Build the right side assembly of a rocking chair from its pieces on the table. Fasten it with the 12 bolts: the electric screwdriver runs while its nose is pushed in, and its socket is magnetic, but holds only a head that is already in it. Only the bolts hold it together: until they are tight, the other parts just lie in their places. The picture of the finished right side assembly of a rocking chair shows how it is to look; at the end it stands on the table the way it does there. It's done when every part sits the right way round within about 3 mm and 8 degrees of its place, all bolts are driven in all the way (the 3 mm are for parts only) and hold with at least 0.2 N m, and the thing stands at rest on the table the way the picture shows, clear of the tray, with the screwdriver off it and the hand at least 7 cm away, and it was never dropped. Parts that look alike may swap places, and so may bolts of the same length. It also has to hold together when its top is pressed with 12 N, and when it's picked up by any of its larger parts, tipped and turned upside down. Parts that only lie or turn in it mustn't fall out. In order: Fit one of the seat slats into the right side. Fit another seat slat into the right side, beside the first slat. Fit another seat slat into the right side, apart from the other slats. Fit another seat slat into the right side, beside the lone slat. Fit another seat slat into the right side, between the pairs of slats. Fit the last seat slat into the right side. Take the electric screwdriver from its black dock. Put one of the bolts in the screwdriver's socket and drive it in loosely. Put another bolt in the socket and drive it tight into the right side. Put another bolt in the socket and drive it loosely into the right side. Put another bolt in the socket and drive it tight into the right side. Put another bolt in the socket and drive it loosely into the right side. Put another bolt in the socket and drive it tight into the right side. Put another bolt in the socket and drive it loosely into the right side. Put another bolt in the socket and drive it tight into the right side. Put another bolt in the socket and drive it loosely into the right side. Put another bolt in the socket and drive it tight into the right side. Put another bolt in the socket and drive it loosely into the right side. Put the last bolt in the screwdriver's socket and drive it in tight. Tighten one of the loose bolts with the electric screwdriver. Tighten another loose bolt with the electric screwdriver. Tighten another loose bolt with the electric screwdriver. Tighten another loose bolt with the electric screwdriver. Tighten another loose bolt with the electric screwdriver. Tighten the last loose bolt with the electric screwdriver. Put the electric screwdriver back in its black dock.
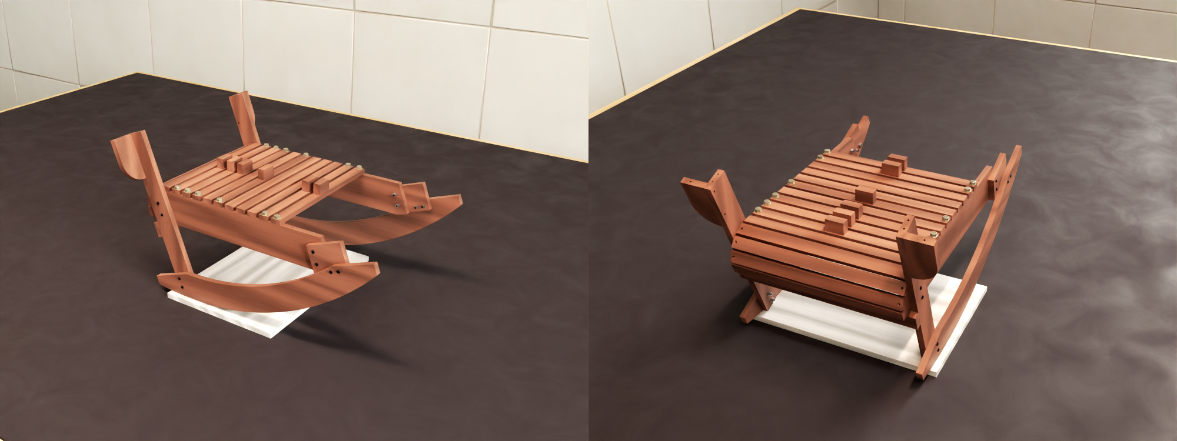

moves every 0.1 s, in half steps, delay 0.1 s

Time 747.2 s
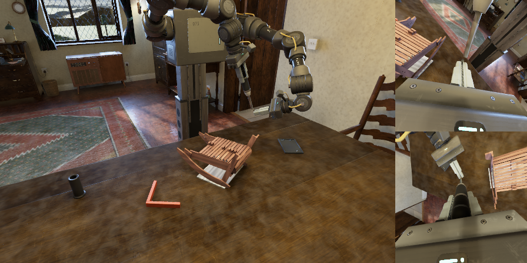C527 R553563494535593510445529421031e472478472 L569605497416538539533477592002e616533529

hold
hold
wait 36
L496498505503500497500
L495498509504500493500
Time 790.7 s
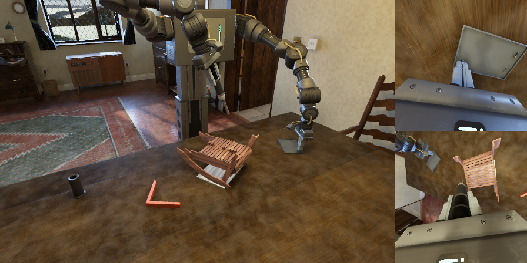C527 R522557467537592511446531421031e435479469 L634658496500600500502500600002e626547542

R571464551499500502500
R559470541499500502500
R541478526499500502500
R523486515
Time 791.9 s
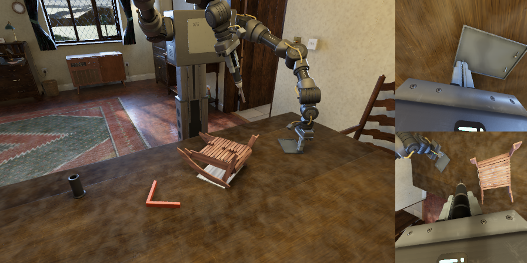C527 R540549479535593510445529421031e454472472 L634658496500600500502500600002e626547542

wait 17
L498492501
L496478501
L481464501504502507500
L456454502509504521500
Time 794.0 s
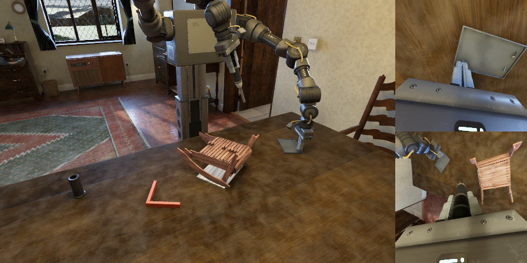C527 R540549479535593510445529421031e454472472 L634656496500600500502500600002e628546542

L431446501514504531500
L416438502518506538500
L406432503520506541500
L406430503519506543500e479470471
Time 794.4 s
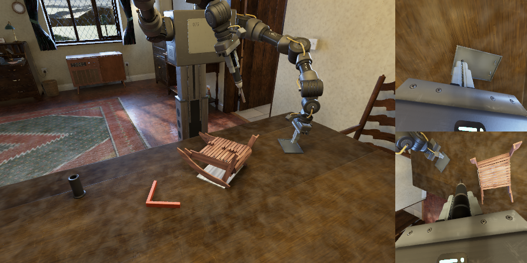C527 R540549479535593510445529421031e454472472 L624648496484599507505494600002e627540540

L406430503519506543500
L408432503519506543500
L408430503517506542500e470474473
L410430504517506544500
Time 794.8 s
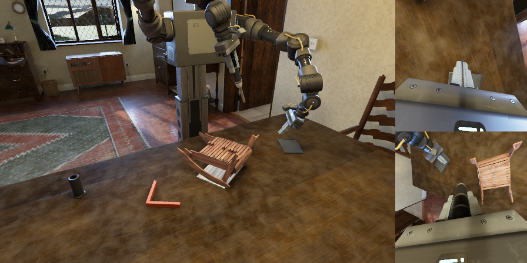C527 R540549479535593510445529421031e453472472 L603632496455586522514483597002e623535534

R504502507 L410426504517506544500e480474482
R514510518 L408428501517504544500
R528518535 L412428502515504542500e488486490
R542528549 L416434503513504541500
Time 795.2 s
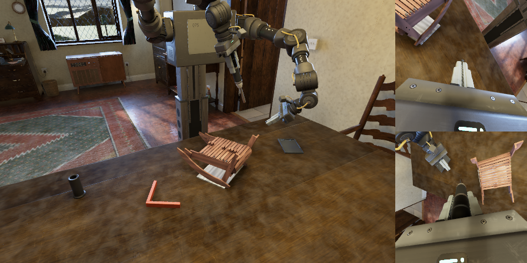C527 R540550480535593510445529421031e455473472 L587619497435569532523478595002e618530530

R545534554 L431444503511502534500
R540536549 L451460503509500526500
R528530533e543510504 L475476501506500516500
R519526522 L487490501
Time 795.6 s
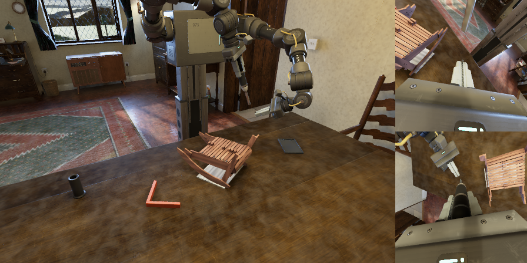C527 R549557490535593510445529421031e466476472 L570606497420546539531476592002e617530529

R511522511
R508522508
R507516504
hold
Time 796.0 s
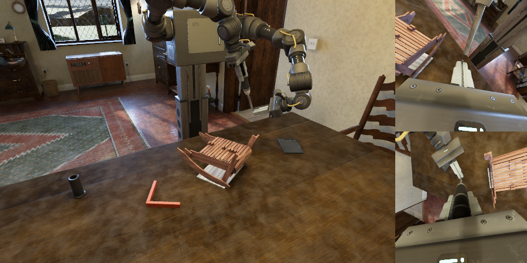C527 R552562494535593510445529421031e471478472 L569605497419543540532476592002e616531529

hold
hold
hold
hold
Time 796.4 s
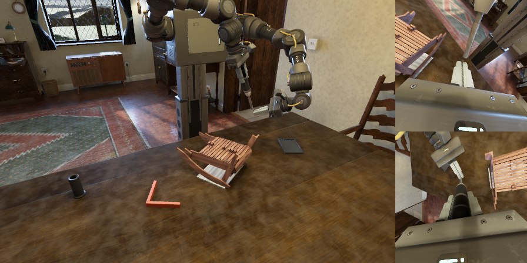C527 R553564494535593510445529421031e472479471 L569605497419543540532476592002e616530529

hold
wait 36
L496500505501498502500
L494498507505498505500
L493498509
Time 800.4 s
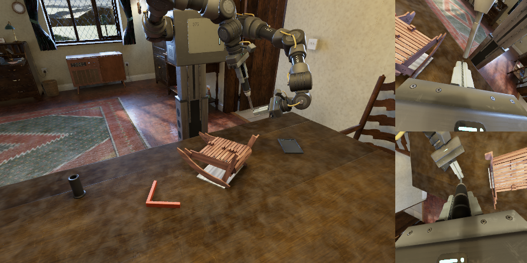C527 R553564494535593510445529421031e472479471 L569605498418542540532476592002e616531529

L496496505
L497496503
L498494501
hold
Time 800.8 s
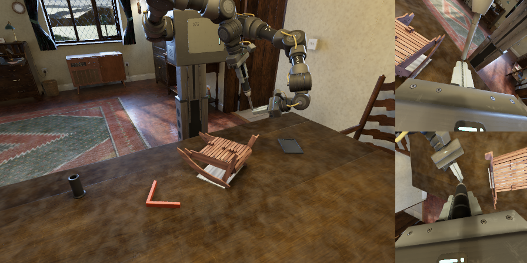C527 R553564494535593510445529421031e472479471 L568604499417540540532475591002e617531529

L498496499
L498496499
L498496501498496499500
L497496503494482498500
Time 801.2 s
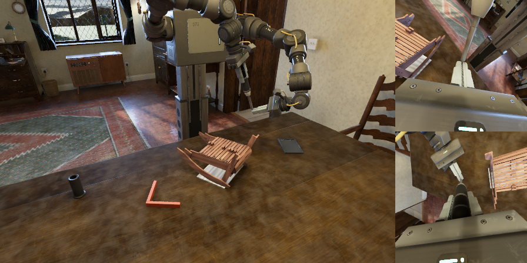C527 R553564494535593510445529421031e472479471 L567604499418540540532475591002e617531529

R499498502 L499496502488468497500
L502498501487462496500
L504498501485460496500
L500498500485460496500
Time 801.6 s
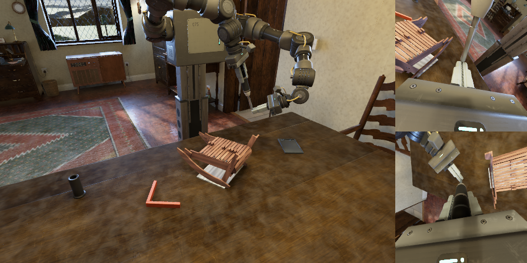C527 R553563494535593510445529421031e471479471 L567604499413544522514480597002e632535542

L501496498485460496500
L497498497486462498500
L497498497486462498500
L498498499485462496500e533524576
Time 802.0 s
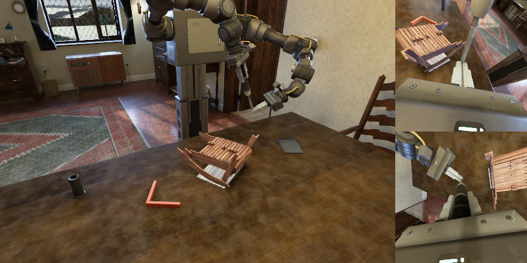C527 R553563494535593510445529421031e471479471 L567603499413548492486491599002e645543562

L502500501485460496500
L500500500487460496500
L500498500487462496500
L500498500487462496500
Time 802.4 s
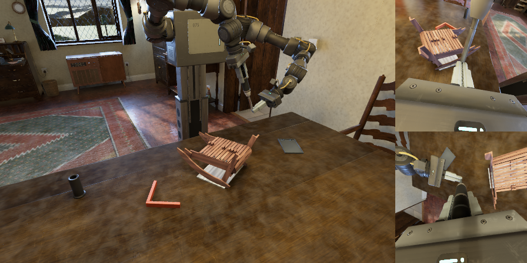C527 R553564494535593510445529421031e471479472 L567603498419548467463500593002e650548577

L499500502485462496500
L498500499485462496500
L498500499485462496500
L498500499486462498500
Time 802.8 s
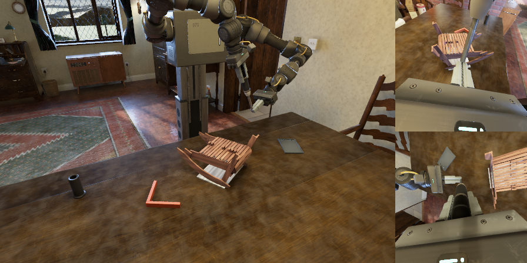C527 R553563494535593510445529421031e472479472 L567603498435545439437512576002e651554587

L499500502488466497500
L499498502492480498500
hold
hold
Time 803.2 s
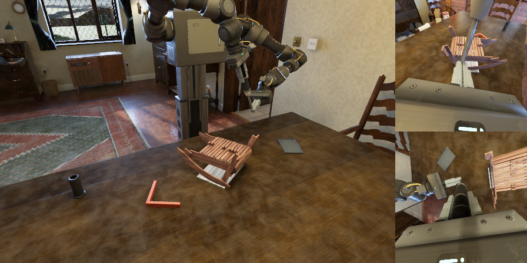C527 R553563494535593510445529421031e472479472 L567603499451541423422518560001e648562593

hold
hold
hold
hold
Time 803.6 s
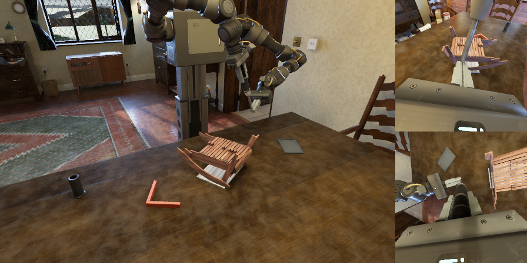C527 R553564494535593510445529421031e471479472 L567603498452541423421519559001e648562593

hold
hold
hold
hold
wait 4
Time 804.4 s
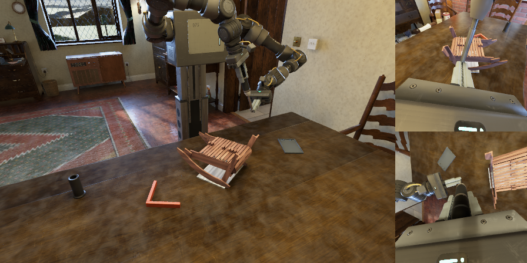C527 R553563494535593510445529421031e471479472 L567603498452541423421519559002e648562593

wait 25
L498500499500500500515
L498500499500500500508
hold
hold
hold
hold
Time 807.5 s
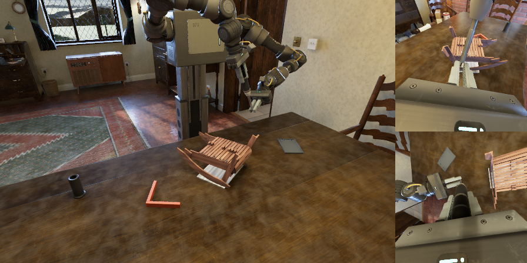C527 R553564494535593510445529421031e471479472 L567603498452541423421519559010e648562593

L503500503
L511500513
R498496499 L522500527502498501500
R490490497499500502500 L535508537516492509500
R477486492496500505500 L546520538533484517500e522460525
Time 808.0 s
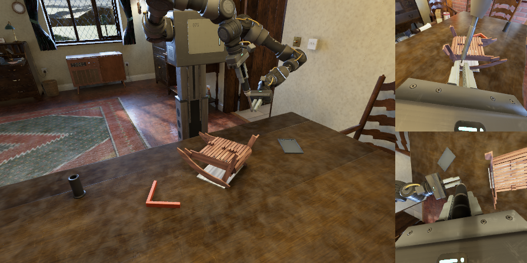C527 R553564494535593510445529421031e471479472 L569603501452541423421518559010e649561596

R456494479494500515500 L550534531547474526500
R436508468493500525500 L549546524556466530500
R425518462491500533500 L550550520560460529500
R426522461490500535500 L551548518559458527500
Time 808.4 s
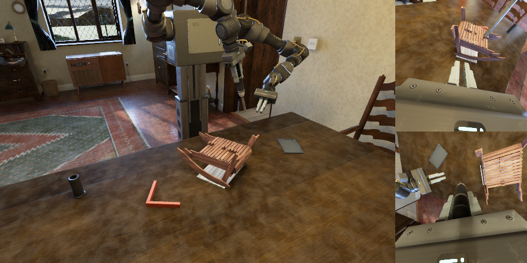C527 R545563490525596507443521421031e470475473 L579610507456556429412488546010e653554599

R436526468491500531500 L553546519558454524500
R447532475492500527500e524498509 L554548521556450522500
R463544483493500517500 L554546521555446520500
R477550487 L552546523553444517500e500484463
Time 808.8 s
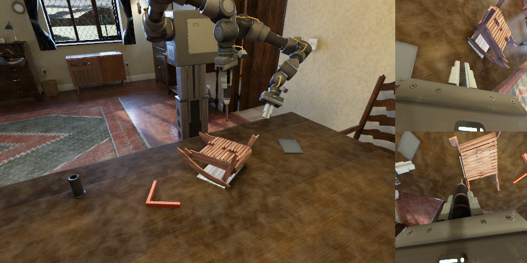C527 R531569483504600501440503420031e473474474 L589619511465575444408461505010e655549596

R488554492 L550544520550442514500
R493554494 L550544520549438510500
R499544498 L550544522548436507500
R499534502 L551544525545436504500
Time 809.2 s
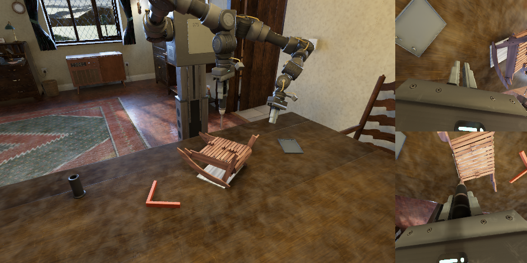C527 R528580481501600499440500420031e475481472 L600629516476589461421459454010e654547589

R501524502 L552542523542434499500
R501518502 L550542520540432497500
R500508500 L549542518538432492500
R498502501 L545546519534434489500
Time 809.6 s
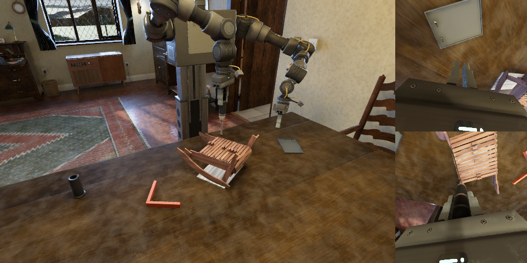C527 R528586481501600499440500420031e476485471 L611638520489598482454478414010e651549581

L535550516528446489500
R499498502 L525554513519462491500e476522466
L516556509510480494500
L509556505
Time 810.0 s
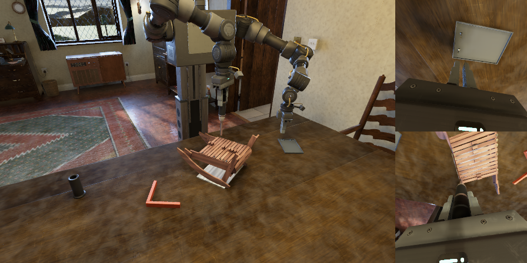C527 R528587481501600499440500420031e476486471 L619648523499600499490499401010e646553572

L503544505
L499530504
L499514502
hold
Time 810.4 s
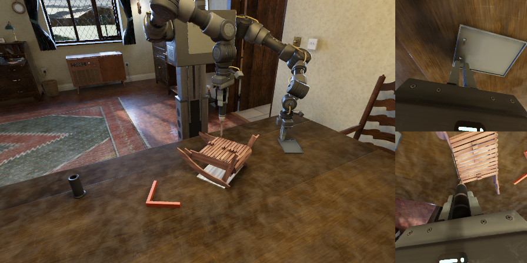C527 R528587481501600499440500420031e476486471 L620657524500600501493501400010e643557571

hold
hold
hold
hold
hold
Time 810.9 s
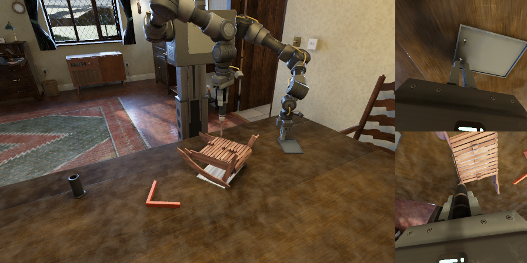C527 R528587481501600499440500420031e476486471 L620658524500600500493500400010e643558572

hold
hold
hold
hold
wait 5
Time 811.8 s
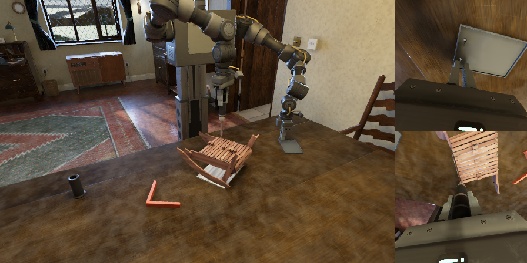C527 R528587481501600499440500420031e476486471 L620658524500600500493500400010e643558572

hold
hold
hold
hold
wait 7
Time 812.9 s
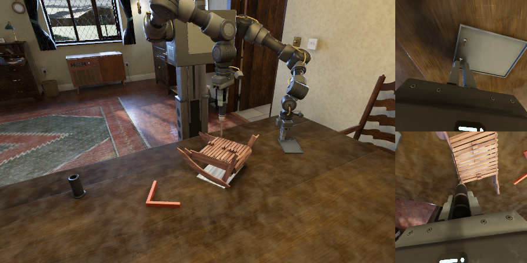C527 R528587481501600499440500420031e476486471 L620658524500600500493500400010e643558572

hold
hold
hold
hold
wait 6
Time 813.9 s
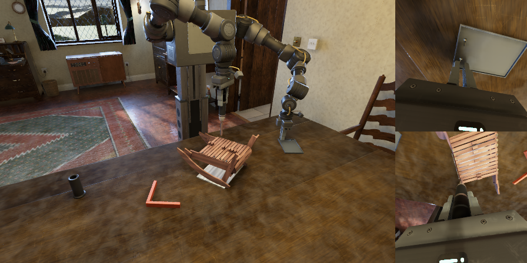C527 R528587481501600499440500420031e476486471 L620658524500600500493500400010e643558572

hold
hold
hold
hold
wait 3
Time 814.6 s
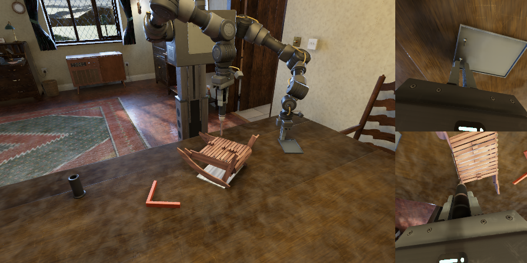C527 R528587481501600499440500420031e476486471 L620658524500600500493500400010e643558572

hold
hold
hold
hold
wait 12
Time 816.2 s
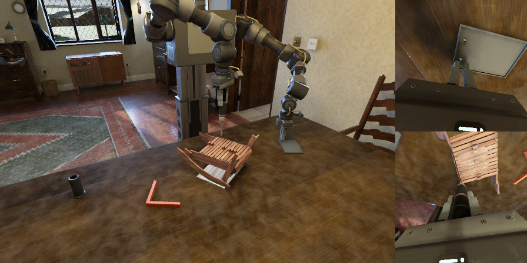C527 R528587481501600499440500420031e476486471 L620658524500600500493500400010e643558572

hold
hold
hold
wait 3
R498500499
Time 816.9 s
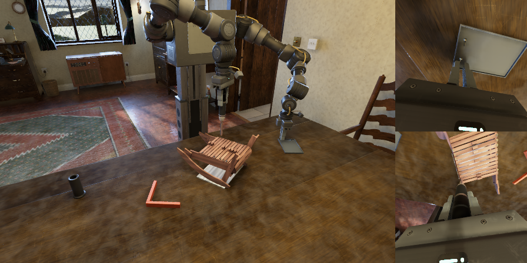C527 R528587481501600499440500420031e476486471 L620658524500600500493500400010e643558572

hold
R498500499
R500500500
hold
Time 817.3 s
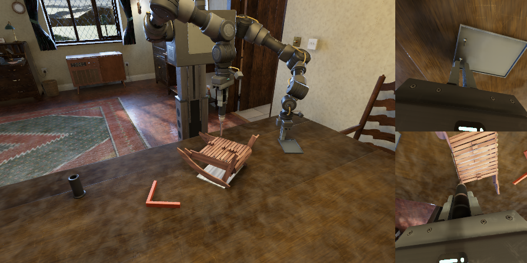C527 R528587481501600499440500420031e476486470 L620658524500600500493500400010e643558572

R499500502
hold
hold
R500500500
